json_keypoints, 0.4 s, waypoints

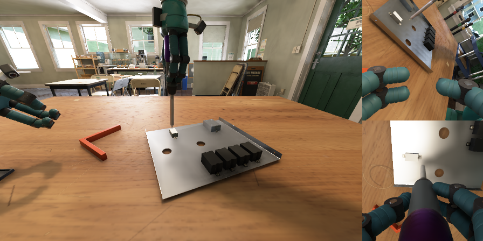R 548 26 203, -2 7 -100, -90 -44 -1, 19, tips 0 -18 145, 12 19 147, -12 16 146. L 444 271 140, 9 -93 -34, -59 -33 74, 27, tips 0 23 130, 12 -21 131, -12 -21 131. Base. Head 0 24. Camera 194 0 235, 91 0 -41, 0 -100 0
{"right": {"points": [549.9, 17.7, 322.3, 565.0, 34.3, 202.8, 530.1, 17.1, 202.3], "thumb": [0.0, -18.3, 144.9], "index": [11.5, 19.0, 146.7], "middle": [-11.5, 16.5, 146.2]}, "left": {"points": [434.1, 382.7, 181.2, 430.6, 262.9, 157.2, 458.3, 278.2, 122.6], "thumb": [0.0, 22.7, 129.8], "index": [11.5, -21.4, 130.7], "middle": [-11.5, -21.2, 130.7]}, "base": [0.0, 0.0, 0.000], "head": [0.000, 0.420]}

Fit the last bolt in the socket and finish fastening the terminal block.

{"right": {"points": [557.4, 14.6, 291.7, 566.2, 23.7, 171.8, 543.8, 15.3, 171.9], "thumb": [0.0, 11.9, 128.5], "index": [11.5, -8.0, 133.7], "middle": [-11.5, -8.0, 135.4]}, "left": {"points": [433.7, 384.8, 182.8, 426.0, 262.9, 163.7, 461.3, 282.3, 119.4], "thumb": [0.0, 28.8, 129.3], "index": [11.5, -26.8, 130.6], "middle": [-11.5, -27.7, 130.5]}, "base": [0.0, -0.3, 0.000], "head": [0.000, 0.422]}
